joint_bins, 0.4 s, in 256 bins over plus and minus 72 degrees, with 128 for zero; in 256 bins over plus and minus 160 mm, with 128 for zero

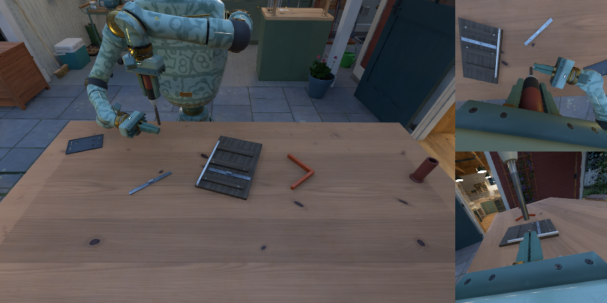R joints 19 38 -32 106 -77 47 -91, 445 -73 153, 27 96 -9, 96 -27 0, 2. L joints 106 2 -82 83 140 -123 -71, 451 -52 317, 0 0 -100, -27 -96 0, 32. Torso joints 308. Base. Camera 1119 200 690, -72 0 -69, 0 100 1

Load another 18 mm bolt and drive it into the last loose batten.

128 128 128 128 128 128 128 1 128 127 128 128 127 128 128 50 128 128 128 128
